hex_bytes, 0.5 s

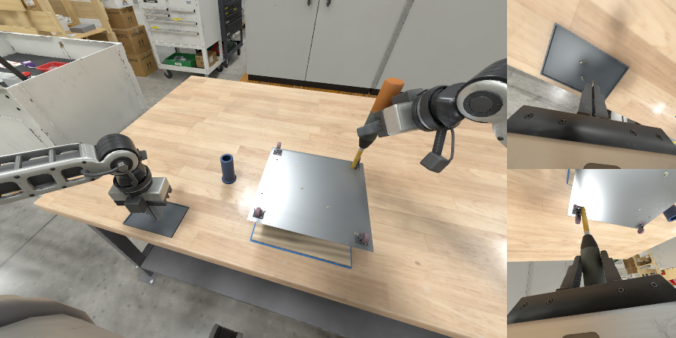R 263 269 383, -19 73 65, -96 0 -28, 34. L -250 463 286, 0 100 1, 100 0 0, 2. Base. Head 16 46. Camera 507, 0 72 70, 100 0 0

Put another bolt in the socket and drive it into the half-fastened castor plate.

796836792800800800FFE8148437E57AB83F878FFF800800800800800
